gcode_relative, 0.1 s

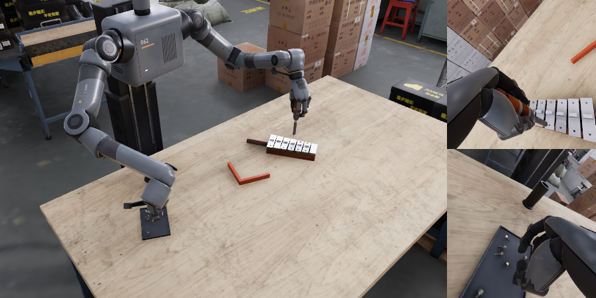R 455 -356 34, -3 1 -100, -76 65 3, 3, tips 17 33 107, 25 60 109, 6 44 75, -13 40 67. L 576 324 185, -3 2 -100, -87 50 4, 21, tips 18 -27 123, 25 -63 125, 6 -65 124, -14 -43 56. Base. Camera 1246 -891 991, -53 60 -59, 75 66 -1

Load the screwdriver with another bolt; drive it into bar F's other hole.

T1 G91 G1 X0.6 Y-0.9 Z-3.8 A0.0 B0.0 C0.0 S2.7
T2 G91 G1 X0.0 Y0.0 Z0.0 A0.0 B0.0 C0.0 S6.1
